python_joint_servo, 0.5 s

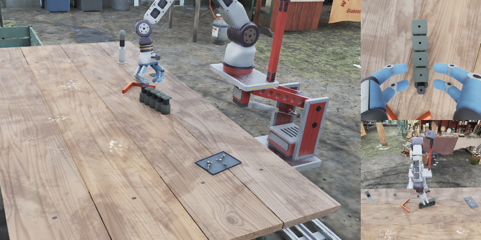R joints -1 37 105 24 45 -33, 827 78 865, -7 29 -95, 96 26 1, 47, tips 18 -32 131, 18 32 131, -18 32 131, -18 -32 131. Torso joints 380. Base. Camera 1541 1689 1544, -43 -79 -44, -89 45 7
arm.servo_j([-0.010, 0.645, 1.825, 0.419, 0.789, -0.574])
arm.gripper.move(0.047)
arm.move_thumb(0.018, -0.032, 0.131)
arm.move_index(0.018, 0.032, 0.131)
arm.move_middle(-0.018, 0.032, 0.131)
arm.move_ring(-0.018, -0.032, 0.131)
torso.move(0.380)
base.move(0.000, 0.000, 0.000)

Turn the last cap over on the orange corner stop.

arm.servo_j([0.087, 0.592, 1.934, 0.487, 0.716, -0.539])
